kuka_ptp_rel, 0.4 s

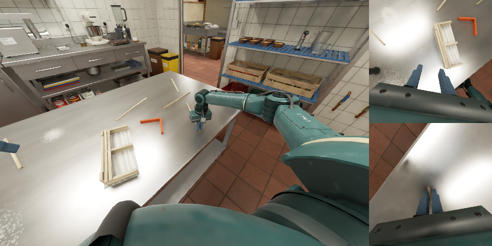R joints 74 45 -89 70 83 -76 36, 545 -321 12, 0 0 -100, 18 98 0, 8. L joints 100 75 -80 118 94 -82 19, 446 296 281, 38 -18 -91, -42 -91 1, 41. Torso joints 346. Base. Head -24 42. Camera 106 -34 521, 68 -30 -67, -40 -91 0

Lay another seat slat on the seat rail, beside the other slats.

R: PTP_REL {A1 0.17, A2 0.11, A3 0.07, A4 0.21, A5 0.03, A6 -0.23, A7 0.08}
R: GRIP(0.0)
